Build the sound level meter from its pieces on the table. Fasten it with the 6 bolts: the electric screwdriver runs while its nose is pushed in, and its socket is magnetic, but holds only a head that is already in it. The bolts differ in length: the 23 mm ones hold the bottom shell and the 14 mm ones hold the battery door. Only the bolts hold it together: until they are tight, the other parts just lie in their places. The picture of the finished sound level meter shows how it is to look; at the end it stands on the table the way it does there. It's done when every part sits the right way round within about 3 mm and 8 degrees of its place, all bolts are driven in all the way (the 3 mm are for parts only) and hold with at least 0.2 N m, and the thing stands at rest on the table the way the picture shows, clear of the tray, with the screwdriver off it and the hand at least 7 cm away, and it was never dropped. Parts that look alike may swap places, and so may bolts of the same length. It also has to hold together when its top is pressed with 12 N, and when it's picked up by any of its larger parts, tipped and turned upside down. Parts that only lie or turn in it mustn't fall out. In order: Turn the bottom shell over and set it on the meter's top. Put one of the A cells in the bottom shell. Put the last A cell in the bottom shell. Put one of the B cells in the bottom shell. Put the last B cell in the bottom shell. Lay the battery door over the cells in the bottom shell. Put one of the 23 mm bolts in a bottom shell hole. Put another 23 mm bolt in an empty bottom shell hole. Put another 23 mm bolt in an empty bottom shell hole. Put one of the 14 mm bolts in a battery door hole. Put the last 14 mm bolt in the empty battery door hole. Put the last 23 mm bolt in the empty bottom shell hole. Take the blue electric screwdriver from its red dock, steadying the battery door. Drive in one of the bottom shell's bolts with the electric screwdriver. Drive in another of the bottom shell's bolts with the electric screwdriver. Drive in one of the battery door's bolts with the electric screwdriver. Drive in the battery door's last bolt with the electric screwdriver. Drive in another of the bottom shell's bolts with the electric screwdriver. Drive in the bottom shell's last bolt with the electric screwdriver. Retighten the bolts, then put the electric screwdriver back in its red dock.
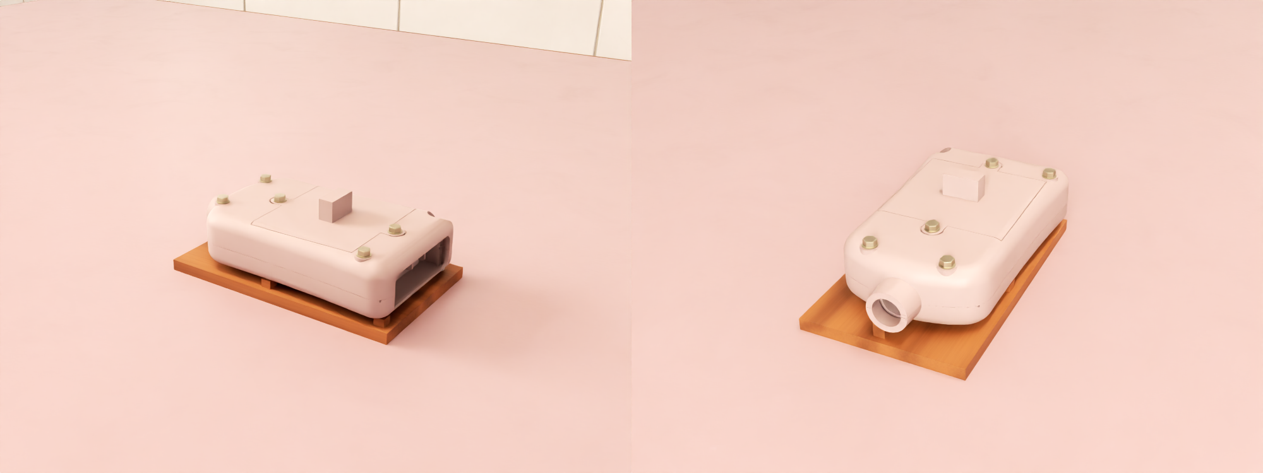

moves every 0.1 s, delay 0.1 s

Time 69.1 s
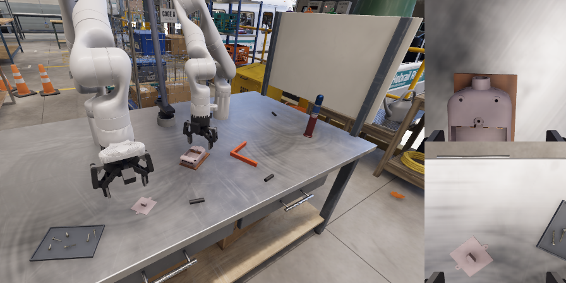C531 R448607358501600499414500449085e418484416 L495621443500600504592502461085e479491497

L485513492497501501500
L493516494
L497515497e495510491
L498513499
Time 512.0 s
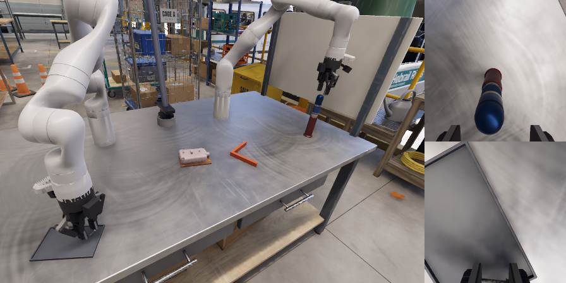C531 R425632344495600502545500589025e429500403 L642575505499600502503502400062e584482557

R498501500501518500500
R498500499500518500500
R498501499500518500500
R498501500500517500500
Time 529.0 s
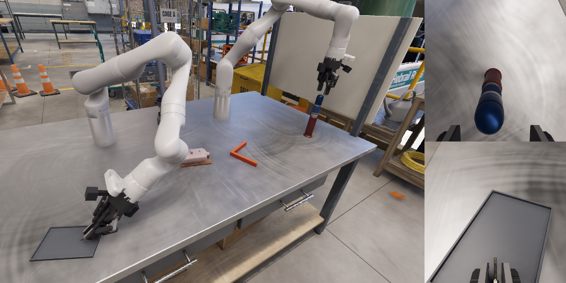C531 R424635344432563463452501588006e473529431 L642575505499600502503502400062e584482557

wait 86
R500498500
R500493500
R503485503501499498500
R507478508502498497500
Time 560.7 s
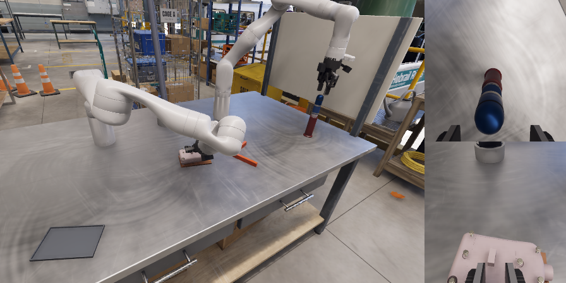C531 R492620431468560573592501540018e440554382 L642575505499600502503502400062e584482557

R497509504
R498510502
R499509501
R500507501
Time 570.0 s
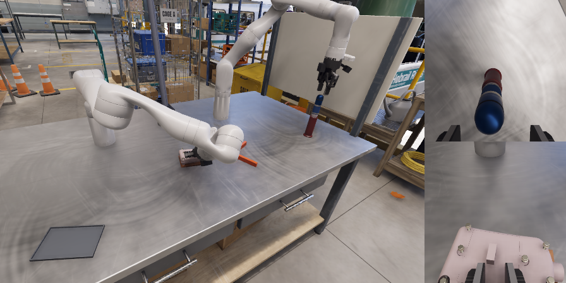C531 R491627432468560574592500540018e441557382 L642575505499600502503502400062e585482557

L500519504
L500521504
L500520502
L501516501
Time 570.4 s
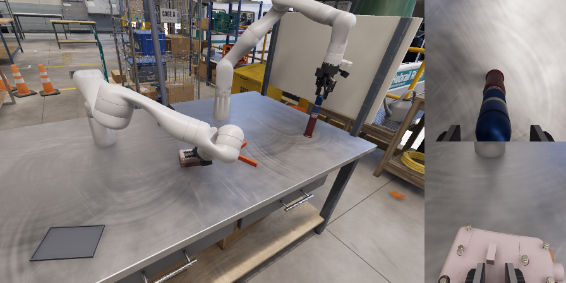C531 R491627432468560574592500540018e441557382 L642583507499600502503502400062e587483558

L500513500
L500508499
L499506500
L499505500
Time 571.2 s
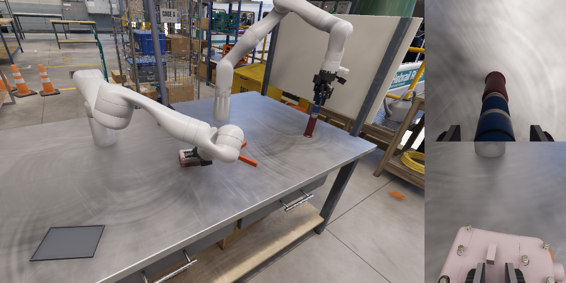C531 R491627432468560574592500540018e441557382 L642589507499600502503502400062e588484558

L500500499500500500460
L500500500500500500478
hold
hold
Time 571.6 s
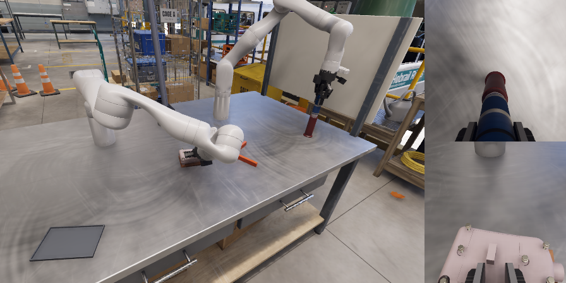C531 R491627432468560574592500540018e441557382 L642589507499600502503502400033e588484558

hold
L501497500
L501493500
L501486499
L501479499
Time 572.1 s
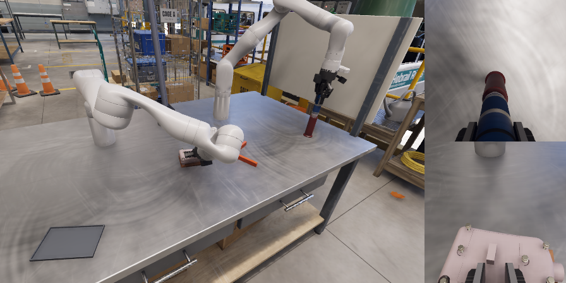C531 R491627432468560574592500540018e441557382 L642586507499600502503502400033e587484558

L500471499
L500464500
L500458499
L500457499
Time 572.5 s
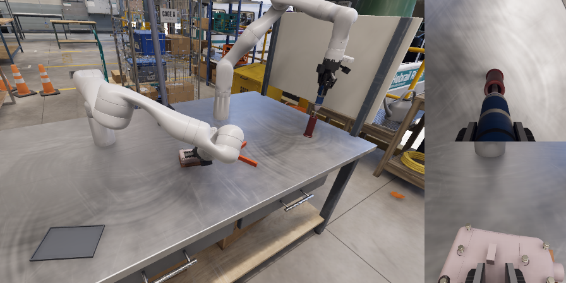C531 R491627432468560574592500540018e441557382 L642572507499600502504502400033e583481557

L500462499
L500472501
L501481501
L501488500
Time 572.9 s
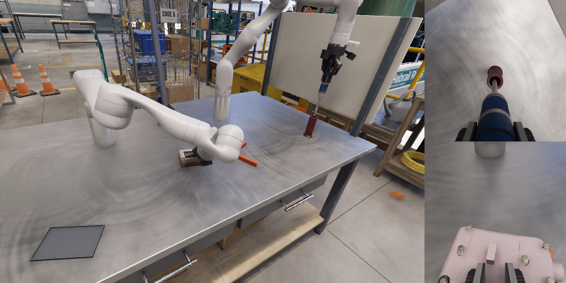C531 R491627432468560574592500540018e441557382 L642560507499600502503502400033e581479556

L500495500
hold
hold
L500499500
hold
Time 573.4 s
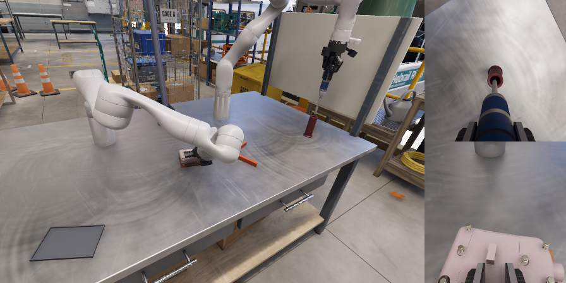C531 R491627432468560574592500540018e441557382 L642558507499600502503502400033e581479556

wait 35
L499498499
L496496498
L490493495
L480492492
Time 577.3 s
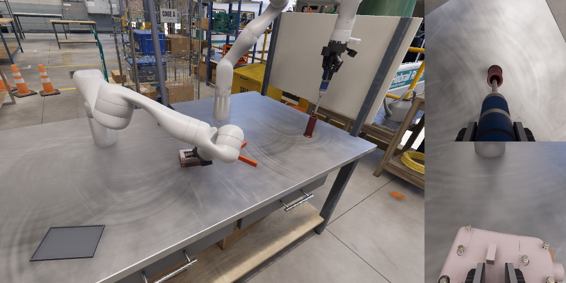C531 R491627432468560574592500540018e441557382 L641558506499600502504502400033e581479556

R499509500 L471492489
L461493485
L454494481
L452495480
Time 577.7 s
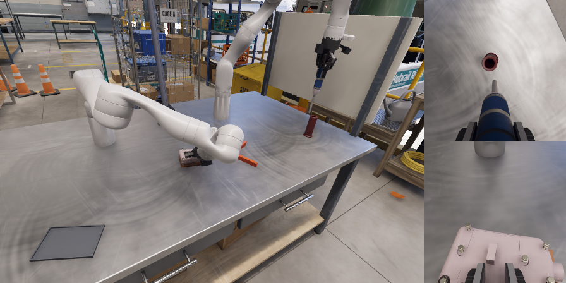C531 R491627432468560574592500540018e441557382 L627555501500600502504502400033e568472555

L452495480
L452496479
L452497477
L454500476e481494496
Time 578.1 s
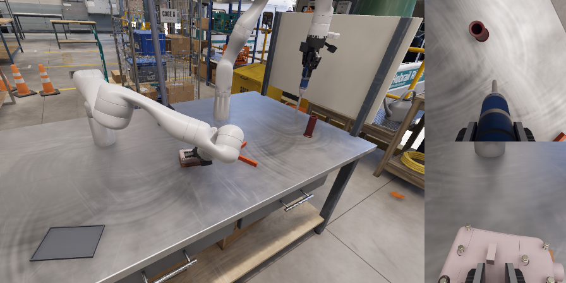C531 R491627432468560574592500540018e441557382 L606553492500600502504502400033e556467553

L455502478
L454502479
L452501480
L452500481
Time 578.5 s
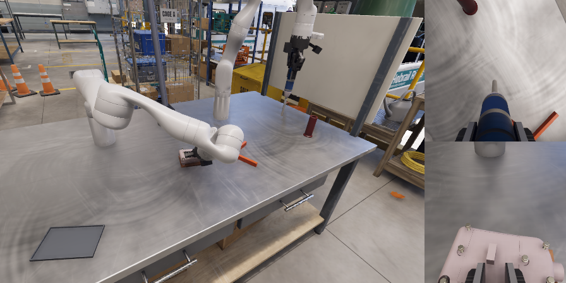C531 R491627432468560574592500540018e441557382 L588554484500600502504502400033e550465552

L452500480
L453501479
L453503478
L454504478
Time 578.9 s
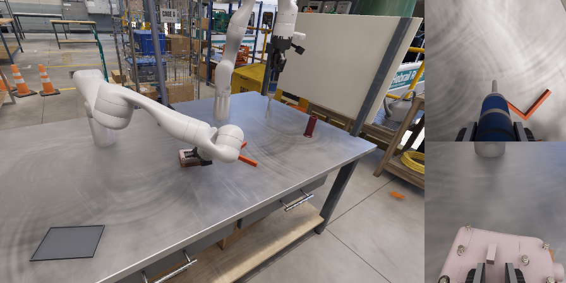C531 R491627432468560574592500540018e441557382 L567555476500600502504502400033e544464550

L453505478
L452505477
L452505477
L452505477
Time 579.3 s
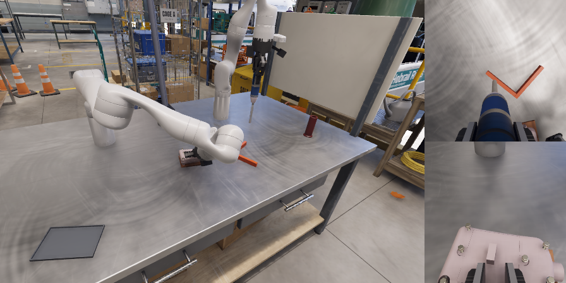C531 R491627432468560574592500540018e441557382 L547557467500600502504502400033e544465544

L452505479
L452506480e505506474
L453509480
L454513478
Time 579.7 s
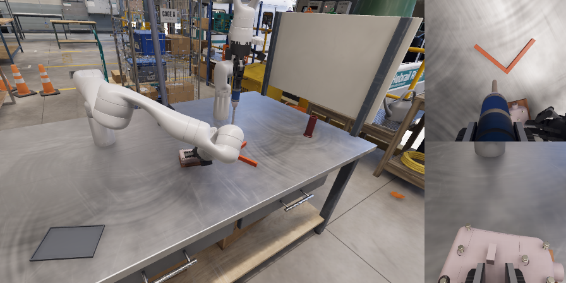C531 R491627432468560574592500540018e441557382 L524561457500600502504502400033e547468529

L456515477
L460518481
L465519486
L474519490
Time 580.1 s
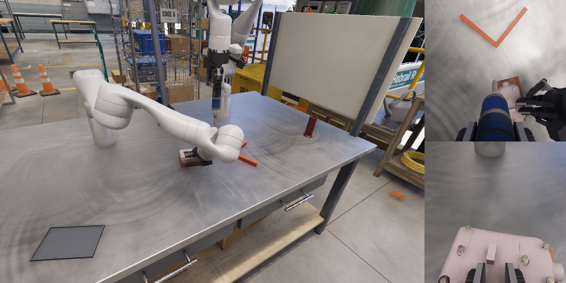C531 R491627432468560574592500540018e441557382 L505568449500600502504502400033e544473513

L484517493
L493514496
L497510499
L499505500499500500500
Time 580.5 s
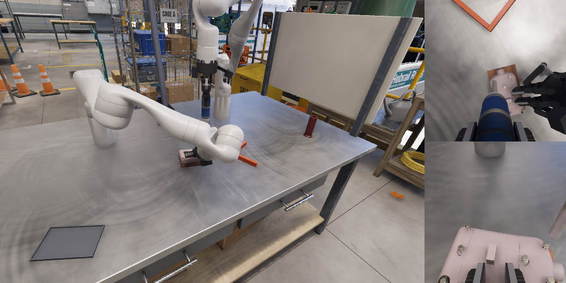C531 R491627432468560574592500540018e441557382 L499575446500600502503502400033e543474508

hold
L501498500
hold
hold
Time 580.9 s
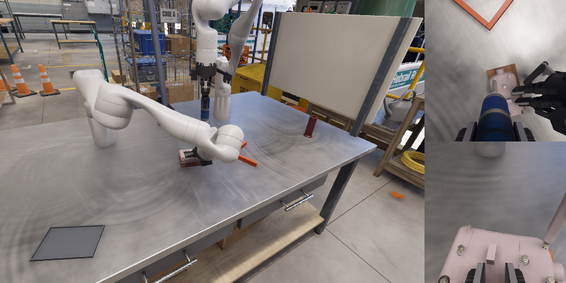C531 R491627432468560574592500540018e441557382 L499576447500600501503501400033e543474508

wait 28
L500500500
L500502499
L501503500
L500503500
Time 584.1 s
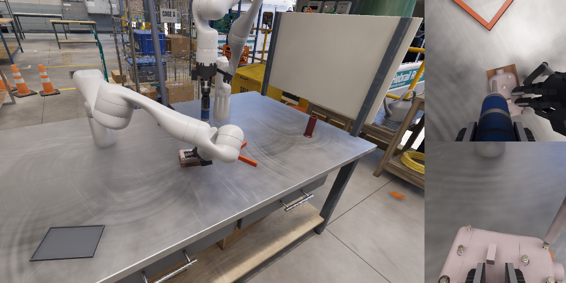C531 R491627432468560574592500540018e441557382 L499576446500600501503501400033e543474508

L500502500
L500503501
L501504501
L501503501
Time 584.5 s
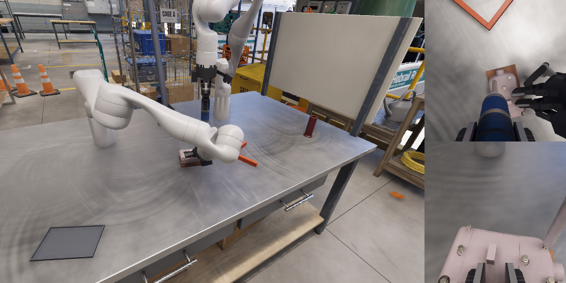C531 R491627432468560574592500540018e441557382 L499578447500600501503501400033e543475508

L501502500
L500504501
L500505500
L500505500
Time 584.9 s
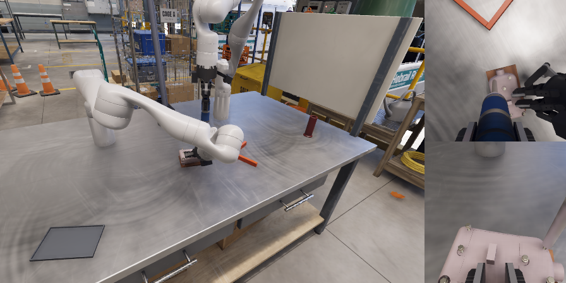C531 R491627432468560574592500540018e441557382 L499579447500600501504501400033e543475508

L500505500
L501506501
hold
hold
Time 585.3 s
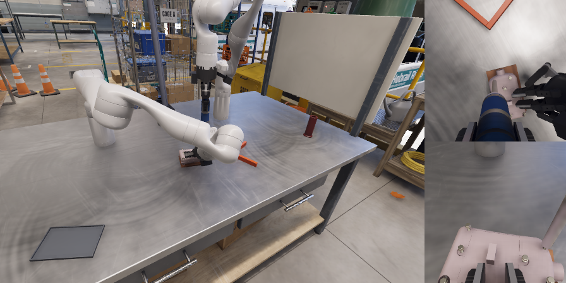C531 R491627432468560574592500540018e441557382 L499580447500600501503501400033e543475507

hold
hold
hold
hold
